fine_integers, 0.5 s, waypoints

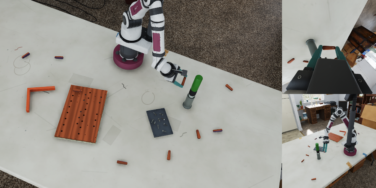R 113 334 120, -45 48 -75, -86 1 52, 46. Camera 1062 356 1255, -56 -13 -82, -37 92 11
11271,33383,12043,19016,-22086,-10956,4577

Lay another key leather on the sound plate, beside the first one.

20927,22230,12616,12300,-24091,-6776,3616
